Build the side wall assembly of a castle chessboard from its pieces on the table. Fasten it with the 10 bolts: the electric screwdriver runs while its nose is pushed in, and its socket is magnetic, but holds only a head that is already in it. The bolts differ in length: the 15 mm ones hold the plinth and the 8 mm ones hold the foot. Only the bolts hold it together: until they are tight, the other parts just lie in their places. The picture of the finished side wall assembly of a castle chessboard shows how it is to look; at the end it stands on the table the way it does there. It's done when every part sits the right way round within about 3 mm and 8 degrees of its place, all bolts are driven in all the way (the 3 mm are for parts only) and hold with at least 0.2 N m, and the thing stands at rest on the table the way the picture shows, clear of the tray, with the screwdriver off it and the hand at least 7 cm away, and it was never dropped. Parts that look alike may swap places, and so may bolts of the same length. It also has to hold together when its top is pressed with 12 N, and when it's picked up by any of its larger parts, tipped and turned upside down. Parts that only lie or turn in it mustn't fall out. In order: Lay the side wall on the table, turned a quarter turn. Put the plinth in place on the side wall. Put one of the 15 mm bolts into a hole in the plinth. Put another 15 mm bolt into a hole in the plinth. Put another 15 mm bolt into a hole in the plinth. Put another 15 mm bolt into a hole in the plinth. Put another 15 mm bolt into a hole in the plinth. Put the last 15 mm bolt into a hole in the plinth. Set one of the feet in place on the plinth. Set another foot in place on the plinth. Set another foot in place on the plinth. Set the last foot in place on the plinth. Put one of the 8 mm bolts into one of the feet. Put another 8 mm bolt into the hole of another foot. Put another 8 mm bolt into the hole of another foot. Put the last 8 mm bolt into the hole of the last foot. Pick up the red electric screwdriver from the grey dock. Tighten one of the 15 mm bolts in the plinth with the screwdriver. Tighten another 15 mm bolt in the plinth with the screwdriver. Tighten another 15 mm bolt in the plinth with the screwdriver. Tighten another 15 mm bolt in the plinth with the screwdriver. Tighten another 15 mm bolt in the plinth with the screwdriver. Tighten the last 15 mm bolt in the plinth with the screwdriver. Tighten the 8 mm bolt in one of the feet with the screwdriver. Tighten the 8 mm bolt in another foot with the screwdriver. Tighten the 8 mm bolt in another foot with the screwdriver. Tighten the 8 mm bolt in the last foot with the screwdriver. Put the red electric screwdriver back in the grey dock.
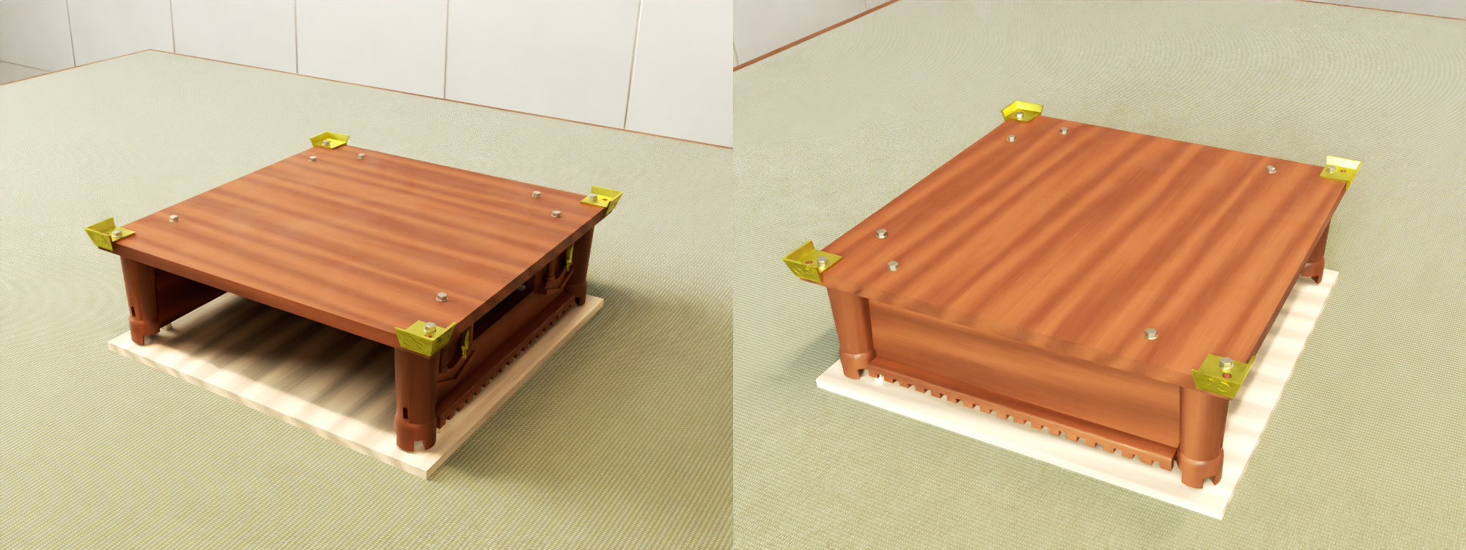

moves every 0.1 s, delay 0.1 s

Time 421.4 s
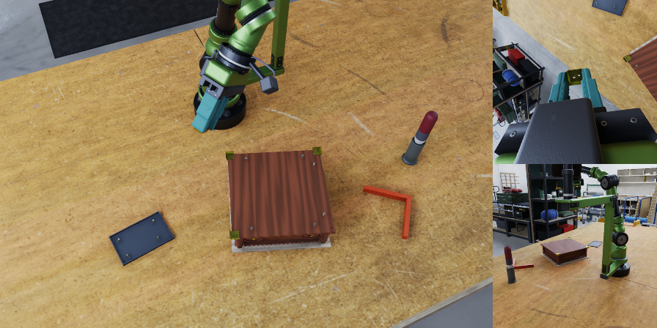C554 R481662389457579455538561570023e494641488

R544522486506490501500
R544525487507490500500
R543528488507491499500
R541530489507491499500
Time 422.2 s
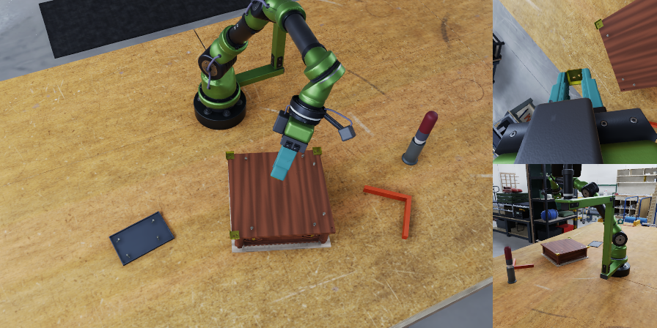C554 R518686379469588463516543589023e513652474

R534540494510492496500
R533542496510492495500
R532544499510493494500
R532544500510493494500
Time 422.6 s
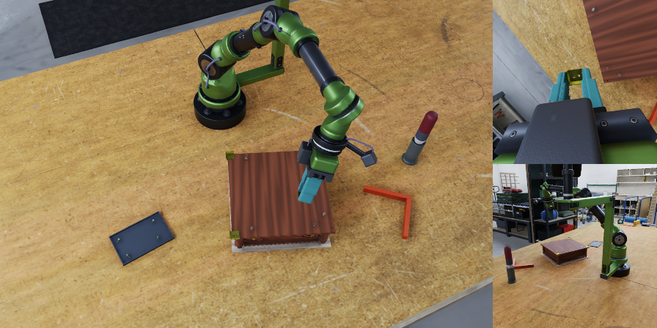C554 R533704377478594473506529595023e518659465

R531545502510493494500
R530545503510494493500
R528544505510494492500
R525541506510495492500
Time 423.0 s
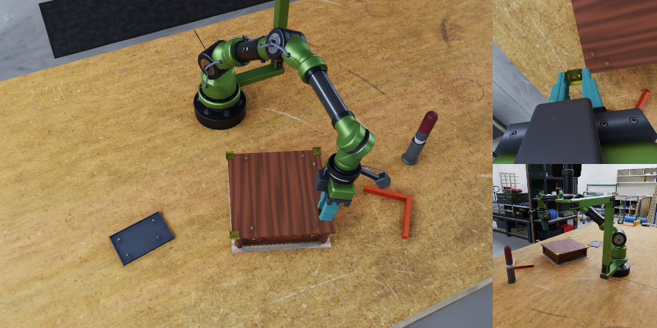C554 R546724378489598486499514599023e522668457

R519535505508496494500
R513528503506498495500
R507518501503499497500
R503509500501499498500
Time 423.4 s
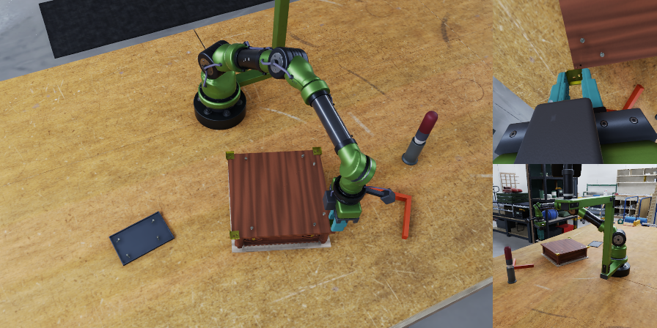C554 R555739380498600499494501600023e523676451

R501504500
hold
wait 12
R500501500
R500502500
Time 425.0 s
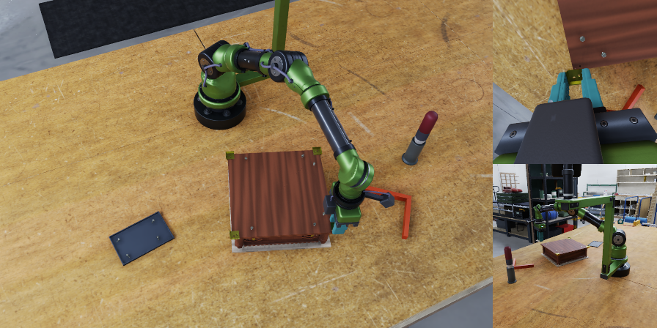C554 R556742380500600500493500600023e523677451

R499504500
R499504500
R500505500
R500505501
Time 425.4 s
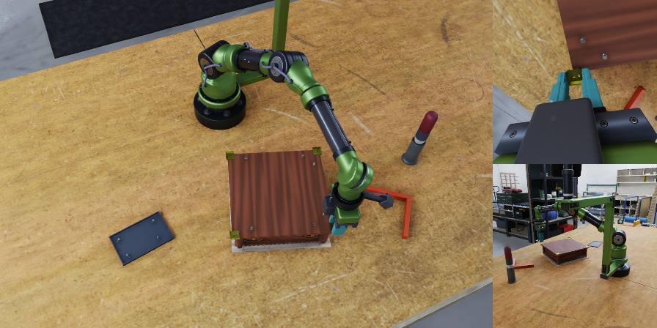C554 R556743380500600500493500600023e523677451

R500505501
R500504500
R500504500
R500503500
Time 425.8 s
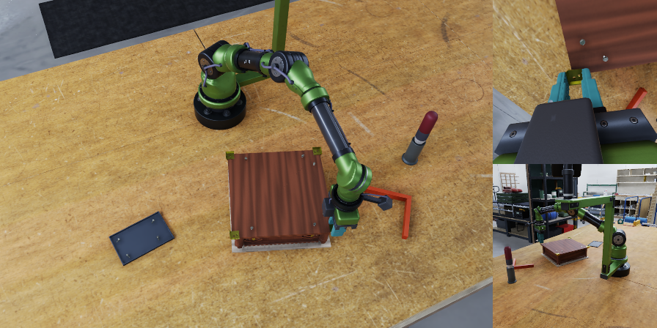C554 R556745380500600500493500600023e524677451

R500503500501500500500
R499503500
R498502501
R498500502
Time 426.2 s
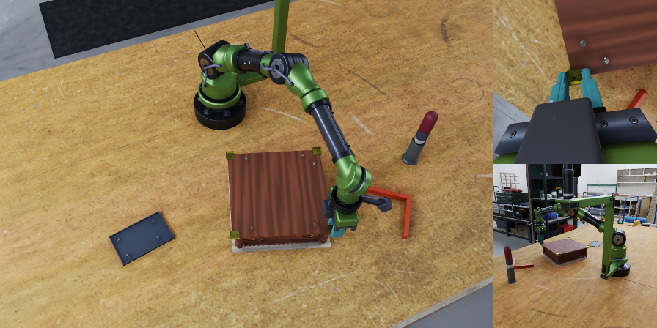C554 R555747380500600500493500600023e524678450

R498500502
R499500501
R499501501
R499503501
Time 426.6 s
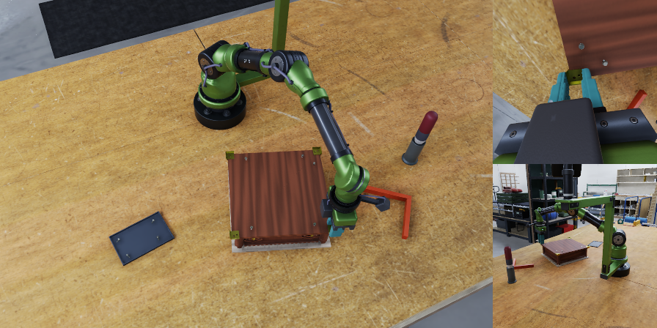C554 R555747381500600500493500600023e524677451

R499504501
R498504501
hold
R498504501
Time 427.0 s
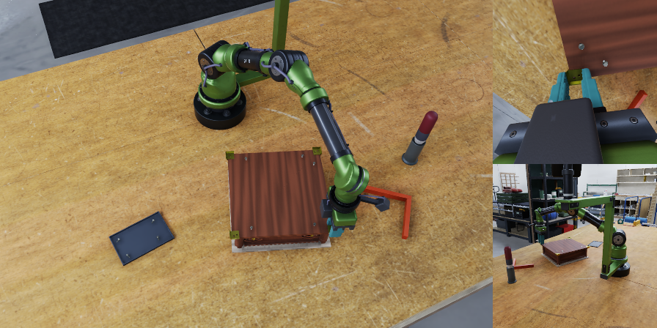C554 R555747381501600500492500600023e524676451

hold
hold
hold
hold
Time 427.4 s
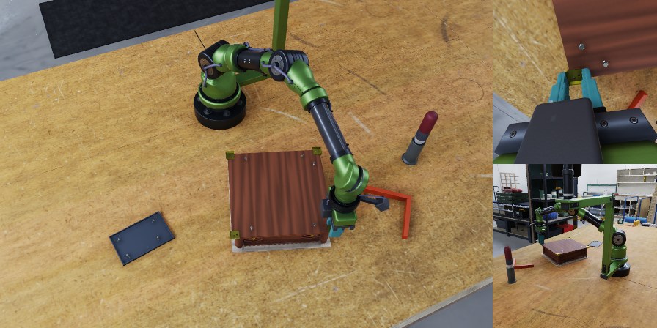C554 R555747381501600500492500600023e524676451

R498504501501500501515
R498504501501500501510
hold
hold
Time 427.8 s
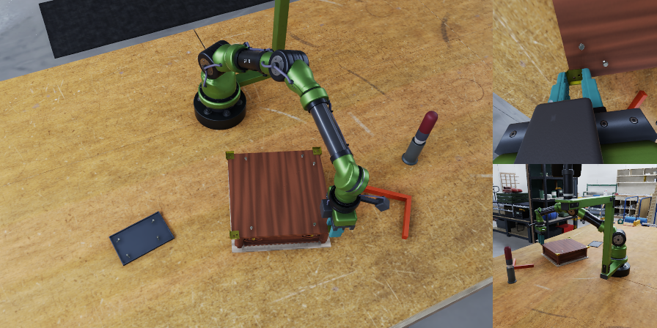C554 R555747381501600500492500600023e524676451

R500501500500500500506
R500499500
R500496500
R500492500
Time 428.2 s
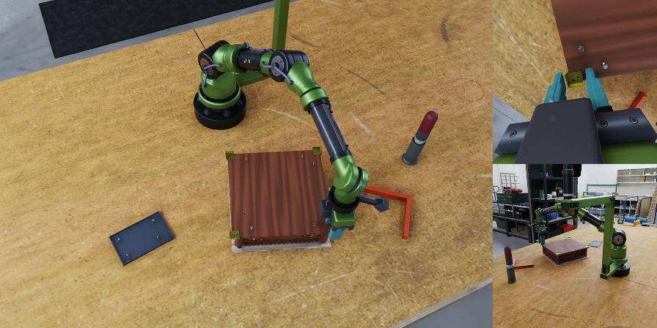C554 R554748381500600500492500600033e524677451

R500488499
R500486499
R500486499
R501489499
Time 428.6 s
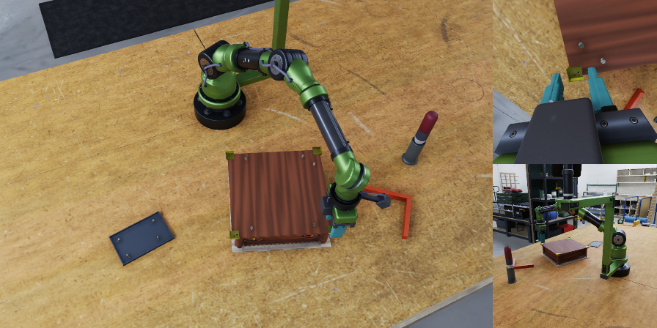C554 R554744381500600500492500600040e523676451

R500494500
R500497500
hold
R500500500
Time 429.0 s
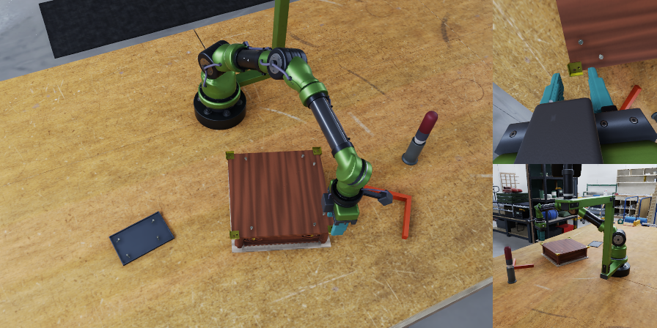C554 R555740381500600500492500600040e523675451

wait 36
R500500500500500500485
R500498500
R499496500
R493491500500497500500
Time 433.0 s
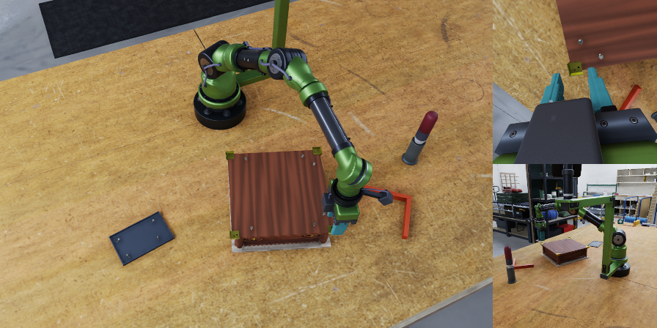C554 R555740381500600500492500600033e523675451

R486487500500493500500
R475486501500487499500
R463487503500481499500
R454491503501477499500
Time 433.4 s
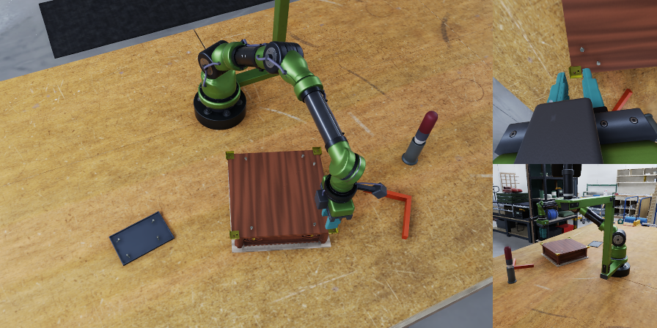C554 R548735381501600500482500598025e519670453

R451496503501475499500
R449499503501474499500
R449502504501474499500
R449505503501474499500
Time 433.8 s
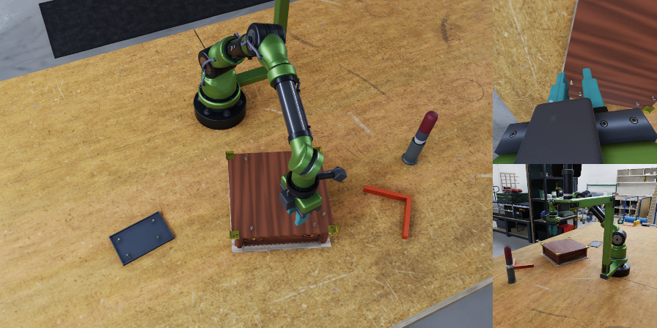C554 R528733382502600502447500585025e508660455

R449507503501474499500
R449508503501475500500
R449508502501475500500
R450509503501474500500
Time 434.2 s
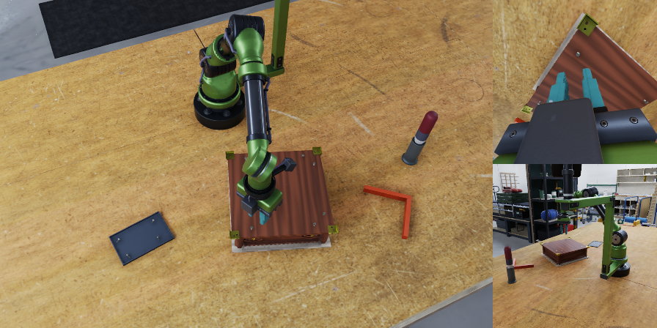C554 R505736383503600504419500559025e497656455

R449510504501474500500
R450512505502475500500
R450513504502475500500
R451515503501475500500
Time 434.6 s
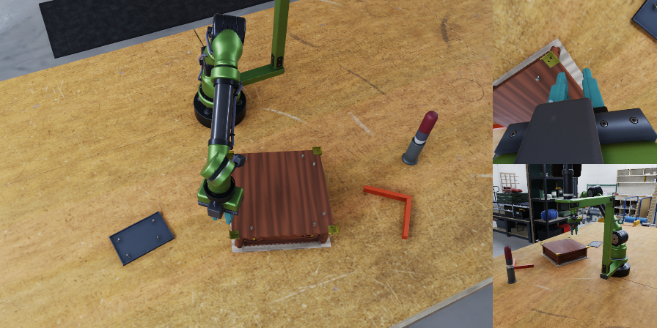C554 R483740384501600507403499525025e487655453

R451517502501475500500
R451519502501476500500
R451520503501476500500
R455522503501478500500
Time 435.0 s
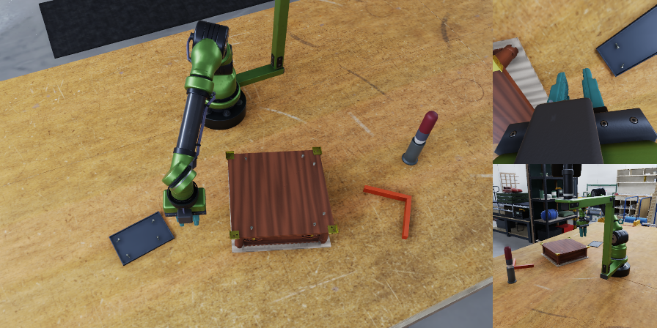C554 R462747385499600509401500488025e478657449

R460524503501480501500
R469524502501484501500
R478523501500489501500
R487518500500494500500
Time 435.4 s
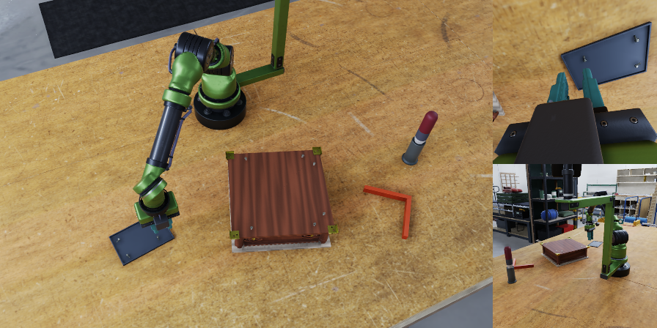C554 R444757386496599510409500459025e469662445

R494510500500497500500
R498504500
hold
R500500500
